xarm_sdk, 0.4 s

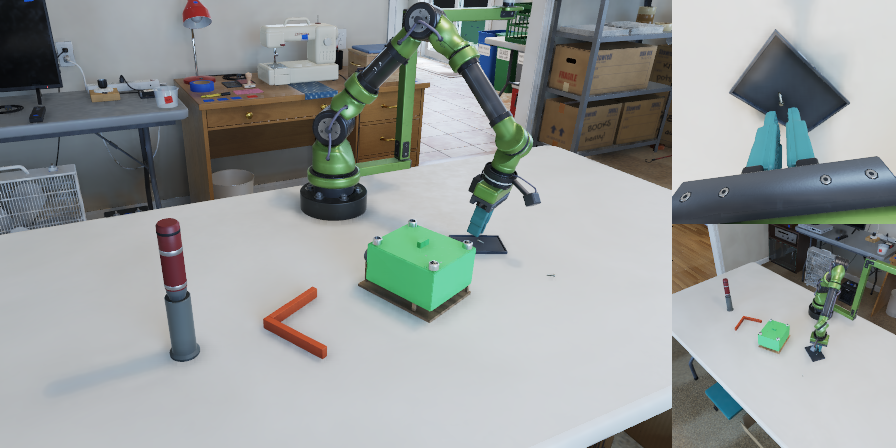R 305 210 36, -22 -11 -97, 45 -89 0, 12. Camera 1163 -548 581, -81 39 -44, 43 90 1
arm.set_servo_cartesian([304.6, 210.4, 35.6, -179.8, 14.1, 26.6])
arm.set_gripper_position(109)

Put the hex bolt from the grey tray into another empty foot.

arm.set_servo_cartesian([304.8, 210.4, 19.5, -179.8, 14.1, 26.4])
